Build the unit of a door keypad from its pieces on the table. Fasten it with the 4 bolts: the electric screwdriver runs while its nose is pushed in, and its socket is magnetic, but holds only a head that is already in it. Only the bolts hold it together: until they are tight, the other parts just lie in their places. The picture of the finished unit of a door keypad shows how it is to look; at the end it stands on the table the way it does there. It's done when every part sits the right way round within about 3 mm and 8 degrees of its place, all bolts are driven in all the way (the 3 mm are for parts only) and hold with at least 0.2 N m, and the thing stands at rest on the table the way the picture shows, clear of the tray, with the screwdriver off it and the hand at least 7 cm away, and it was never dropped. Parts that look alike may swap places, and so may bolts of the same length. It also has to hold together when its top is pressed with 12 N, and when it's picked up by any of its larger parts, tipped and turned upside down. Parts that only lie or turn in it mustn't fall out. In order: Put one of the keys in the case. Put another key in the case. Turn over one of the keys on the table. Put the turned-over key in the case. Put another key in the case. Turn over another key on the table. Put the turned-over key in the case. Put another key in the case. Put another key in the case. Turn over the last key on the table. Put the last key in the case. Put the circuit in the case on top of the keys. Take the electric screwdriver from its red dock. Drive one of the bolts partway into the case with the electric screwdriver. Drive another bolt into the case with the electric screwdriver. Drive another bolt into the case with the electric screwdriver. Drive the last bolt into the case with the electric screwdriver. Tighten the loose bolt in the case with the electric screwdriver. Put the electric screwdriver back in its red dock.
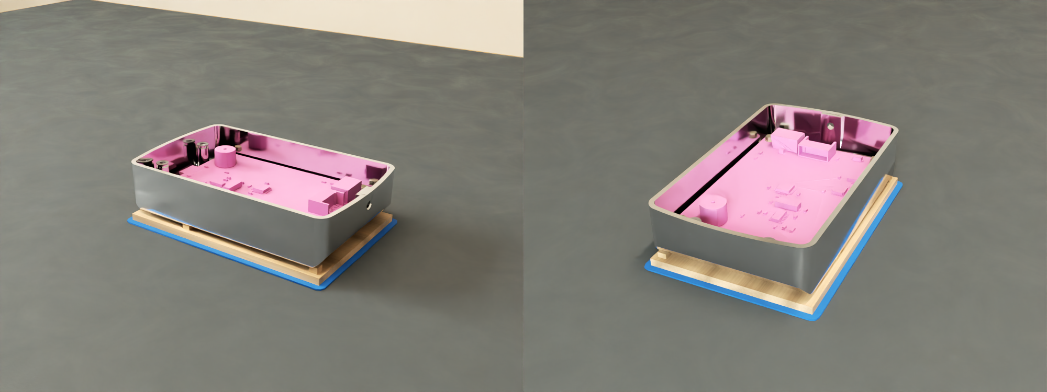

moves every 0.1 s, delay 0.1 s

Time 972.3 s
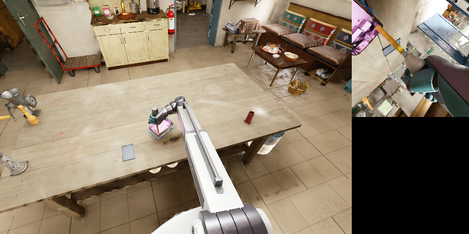C547 R452686414403512520484527405000t537565601i519531575m506529574r492525571l479527571e509662405

R501504502
R501505502
R502506501t497509495
R501507500
R501506500l502500475
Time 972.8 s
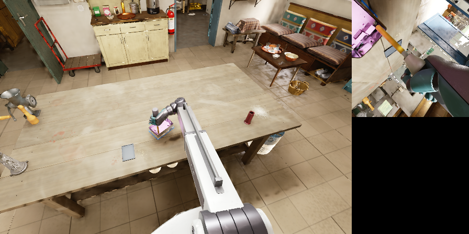C547 R452689414403512520484527405000t537565602i519531575m505529574r492525571l479527571e509664406

R501504500r501503482
R501502500
hold
Rl503501475
hold
Rr500502482
Rl503501475
hold
R501501500m500501495
R501502500
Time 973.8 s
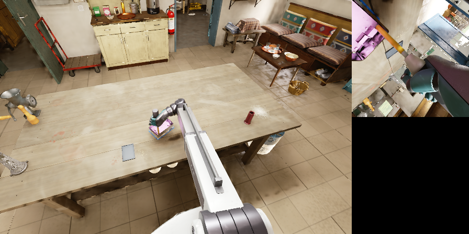C547 R452691414403512520484528405000t537565602i519531575m505529574r492525571l479527571e509666406

R501502501500499500500
R500500501r499502482
R500501501500500501500
hold
R500502500
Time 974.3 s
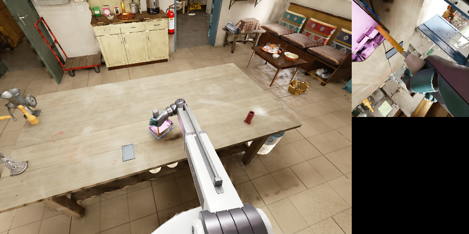C547 R452691414403512519484527405000t537565602i519531575m505529574r491525571l479527571e509667406

R500502500500500501500m500500495
hold
R500502501
Rr500502482l504501475
Rt496509494
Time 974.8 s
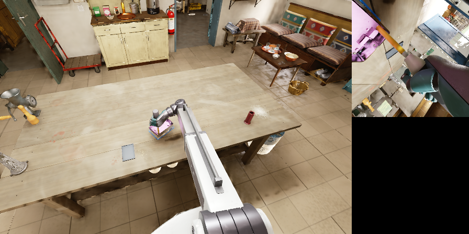C547 R452692414403512519484527405000t537565602i519531575m505529574r491525571l479527571e509667406

hold
R500502501
Rl503501475
Rl504500476
hold
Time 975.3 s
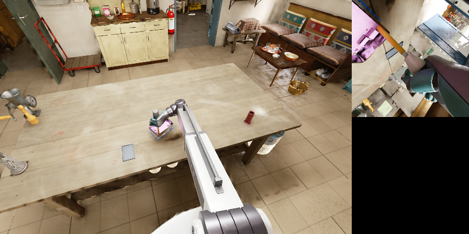C547 R452692414403512520484527405000t536565602i519531575m505529574r492525571l479527571e509667406

R500502501r501503482
hold
hold
R500503502t497508495m500499495
hold
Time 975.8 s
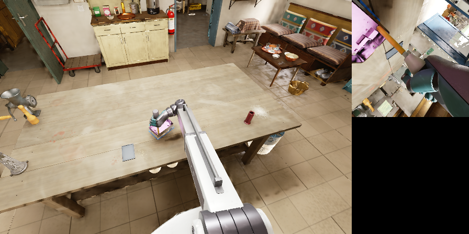C547 R452692414403512520484527405000t536566602i519531575m505529574r492525571l480527571e509668406

Rt498508495l503500477
R501501501r500502482
hold
hold
R500502501
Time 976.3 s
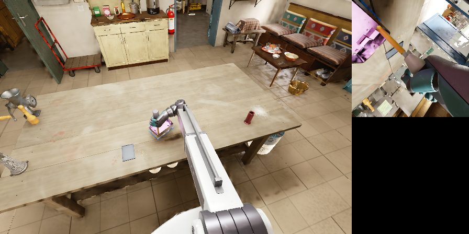C547 R452692414403511520484527405000t537565602i519531575m505529574r492525571l479527571e509668406

Rm501500495
hold
R501502501
Rt497509495
hold
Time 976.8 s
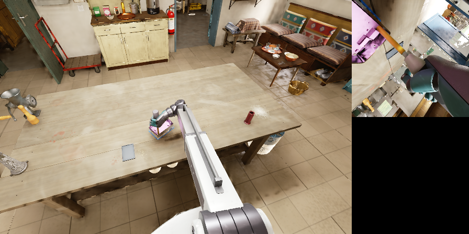C547 R452692414403512520484527405000t537565602i519531575m506529574r492525571l479527571e509668406

Ri501500479r499502482
R500502502
hold
R501502501m500500495
R501502501
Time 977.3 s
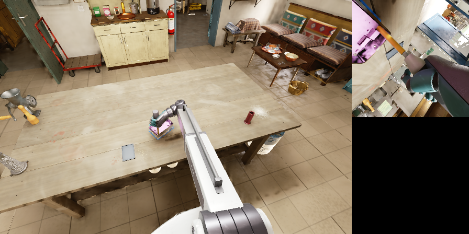C547 R452693414403512520484527405000t537565602i519531575m506529574r491525571l479527571e509668406

hold
Rr500502482
hold
R500503501
Rm500500495
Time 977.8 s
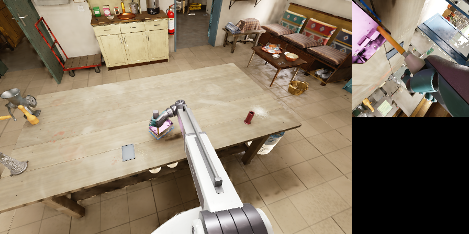C547 R452693414403511520484527405000t537565602i519531575m506529574r492525571l479527571e509669406

hold
R501501502i500500480
hold
Rr501503482l504500477
hold
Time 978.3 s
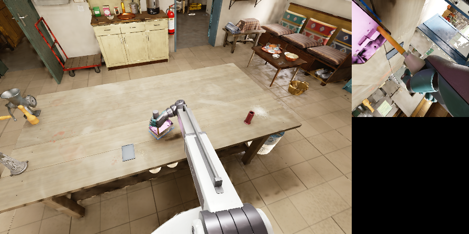C547 R452693414403512519485527405000t537565602i519531575m506529574r492525571l479527571e509669406

hold
hold
hold
Rm500501494
Rr500502482
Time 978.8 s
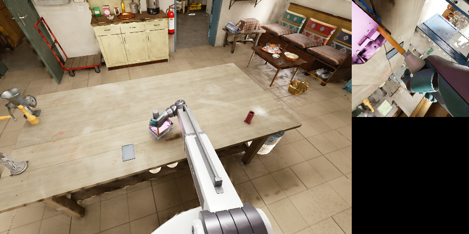C547 R452693414403512520484527405000t537565602i519531575m506529574r492525571l479527571e509669406

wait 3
R500501501l503500477
R500499501501500500500t497509494
R501498501m500500495
R501498501501500499500
R501497501
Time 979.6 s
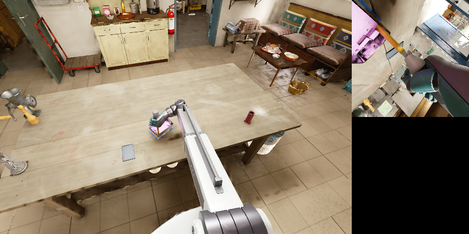C547 R452692414403512520484527405000t537565602i519531575m505529574r492525571l479527571e509668406

R501496501i500500479
R502495501t498509494r499502482
R501494501
R500495500500499499500
R500495500l504500477
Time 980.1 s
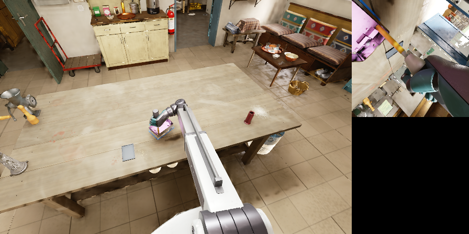C547 R452691414403512520484528405000t537565602i519531575m505529574r491525571l479527571e509667405

R501492501
R501489501
R501487500
R501487500r500502482
R505488500
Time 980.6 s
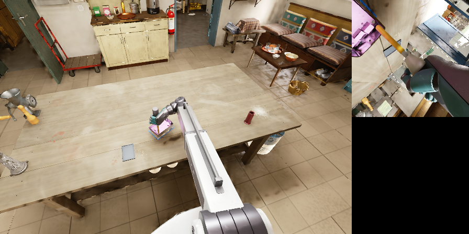C547 R452686414403512519484528405000t537565601i519531575m505529574r491525571l480527571e509662406

R510490501m500499495l503500477
R512493501
R512496500t497509495
R509498500
hold
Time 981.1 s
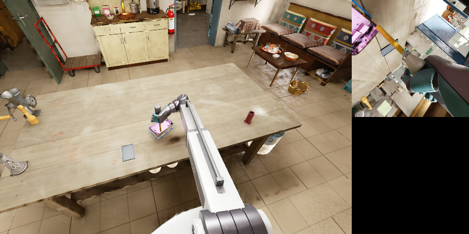C547 R457682414403512519484527405000t537565602i519531575m505529574r492525571l479527571e514659405

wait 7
Rm500500494
Rt496510494
Rr501503482
hold
hold
hold
Rr500502482
hold
hold
hold
Rt497510493
hold
hold
hold
Rr499502482
Rm501501495l504500477
Rt498509494
hold
hold
Rm500500495
hold
hold
Rr500502482l503500478
hold
hold
hold
hold
Rm499500495
hold
Rt497509495
hold
hold
hold
Rm501499495
hold
hold
hold
hold
Rr501502482
hold
hold
Rt496510494i500500480m500500494
Rr500502482
hold
Rl504500478
hold
hold
hold
Rt497510494
hold
Rr499502482l503500478
hold
hold
hold
hold
hold
Rt498510493r500502482
Rm499501495
hold
hold
R503499500500499499500
R508499500500497499500
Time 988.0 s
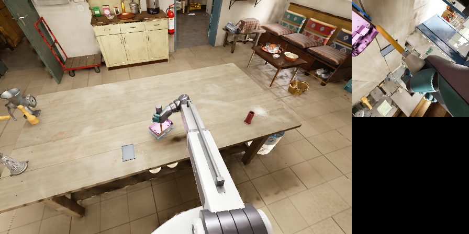C547 R458682414403512519485528405000t537565602i519531575m505529574r492525571l479527571e514659405

R517498499502494498500m501500494
R528496497505492497500
R536496494509492495500
R540498492512493493500
R539500490515493492500
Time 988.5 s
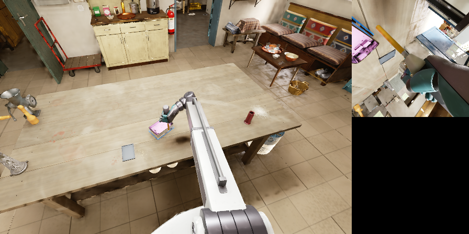C547 R471682412402515510497537407000t537565602i519531575m506529574r492525571l479527571e521656407

R535501489515493491500t497510494
R531503489515492490500
R528505488514490490500
R525506487513488490500
R523508487512487490500r501502482
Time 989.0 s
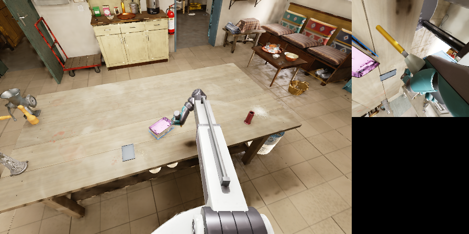C547 R488684405404527501516559421000t537565602i519531575m506529574r492525571l479527571e530647400

R522508487511486490500
R521507487511486490500
R520507488510485490500
R521507489509485490500t496510494m500499495r500502482
R522507491507484490500
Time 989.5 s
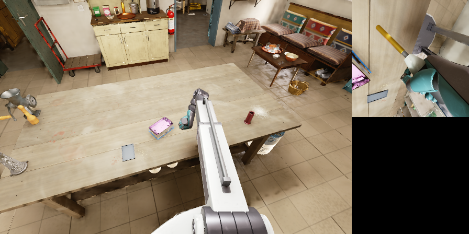C547 R499688398411543484543568441000t537565602i519531575m506529574r492525571l479527571e531643395

R523507493505483491500
R523506494504482491500
R524505494504483490500
R525504495504483490500
R525504495504482490500
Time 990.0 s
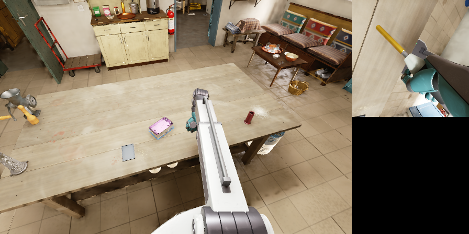C547 R512692393426557464567565464000t536565602i519531575m506529574r492525571l479527571e531641393

R524504495503482490500
R524502496502482490500
R525499499501482491500t497510494
R525497502499482491500r499502482
R525495505497482490500
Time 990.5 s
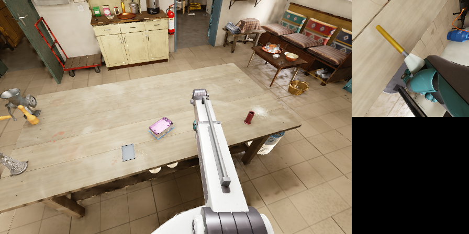C547 R527693391452568444584553492000t537565603i519531575m506529574r492525571l479527571e529640393

R524494506496483490500m500500494
R524493506496483490500i501500479
R524493506496482490500
R524493507496482491500
R525493508495483491500r500502482
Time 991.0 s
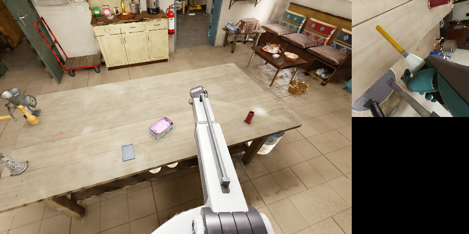C547 R539690393479568430590541513000t537565603i519531575m506529574r491525571l479527571e527640396

R525492510494483490500t498510493
R525490513492484490500
R525487515491485490500
R526486516490486490500i500500479
R526486517489486490500l504500478
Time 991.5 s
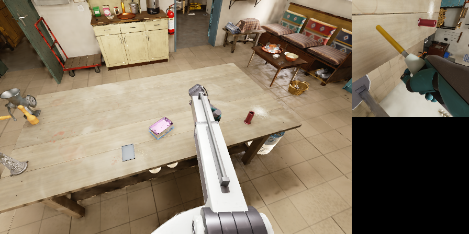C547 R554685398510558419590530532000t537565602i519531575m506529574r492525571l479527571e527641402

R525486519488487490500m500500495
R526485521487488491500
R530485524486490491500
R534485525486492491500
R538485526486493491500
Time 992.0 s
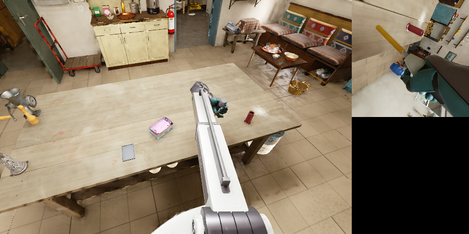C547 R569676409533534412587526543000t537565602i519531575m505529574r492525571l480527571e529645413

R542485526487493493500t497509494
R544487525489492494500l503500478
R545489522492490496500
R544492517495486497500i499500480
R542494513498483498500
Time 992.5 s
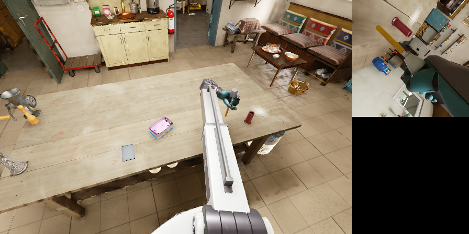C547 R594669421550511414582526551000t537566601i519531575m505529574r492525571l480527571e545649425

R540494511500480499500t496509495
R539494511501479500500r501502482
R538493511501479500500m500501495
R537494512500479500500
R537494513500479500500
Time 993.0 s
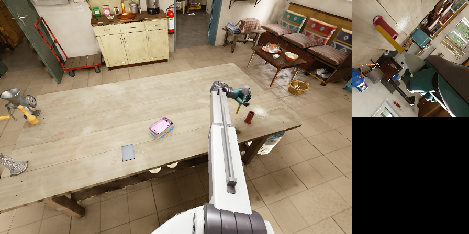C547 R615666428576510435561527575000t536565602i519531575m505529574r492525571l479527571e557647415

R537494513501479501500i500500479
R535496512501480501500r500502482
R527497509501484500500
R513498505501491500500m500500495
R503499502i501500480
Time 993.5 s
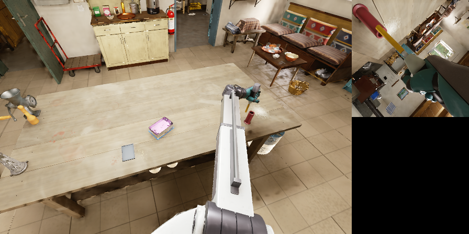C547 R631665434590509458539527588000t536565602i519531575m505529574r492525571l479527571e568646407

hold
R499499501500499501500t497509494
R500499501501499502500
R500499500
hold
